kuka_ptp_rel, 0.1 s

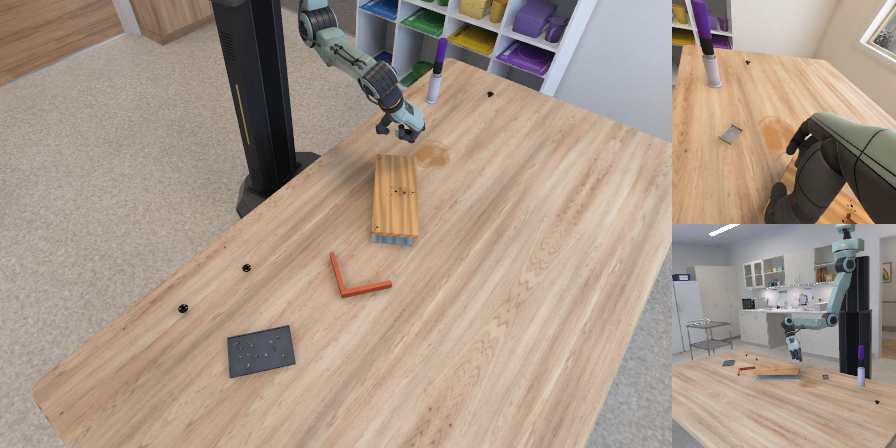R joints 33 16 83 29 -98 -57, 518 -159 122, -28 10 -95, 81 56 -18, 31, tips 21 21 130, 21 91 132, 8 53 89, -13 48 80. Torso joints 767. Base. Camera 854 -1128 945, -31 55 -78, 87 49 0

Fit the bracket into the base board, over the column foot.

PTP_REL {A1 -0.51, A2 0.03, A3 0.09, A4 -0.06, A5 -0.33, A6 -0.31}
GRIP(31.5)
SET_base({forward 0.0, left 0.0, turn_left 2.71})
